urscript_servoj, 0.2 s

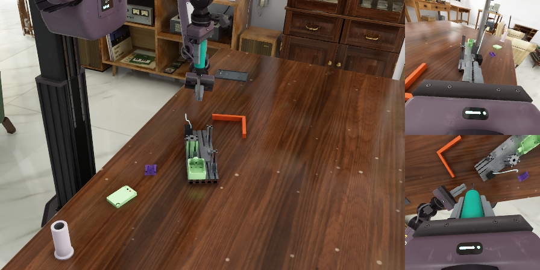R joints 113 -1 -108 91 -71 22 7, 428 72 293, 1 0 -100, -9 -100 0, 36. L joints 47 61 -109 94 25 35 -122, 415 117 117, 34 -92 -18, -93 -36 11, 2. Torso joints 800. Base. Camera 901 -1229 873, -27 79 -54, 93 35 4
servoj([1.9682, -0.0134, -1.8894, 1.5928, -1.2387, 0.3846, 0.1248]) # right
rq_move(171) # right
servoj([0.8158, 1.0658, -1.9075, 1.6438, 0.4377, 0.6129, -2.1288]) # left
rq_move(251) # left
set_torso([0.800])
set_base([0.000, 0.000, 0.0000])

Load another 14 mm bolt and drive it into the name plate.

servoj([1.9696, -0.0144, -1.8881, 1.5923, -1.2403, 0.3859, 0.1250]) # right
rq_move(194) # right
servoj([0.7899, 0.9910, -1.8929, 1.6165, 0.5002, 0.6067, -2.2127]) # left
rq_move(255) # left
set_base([0.000, 0.000, -0.0002])
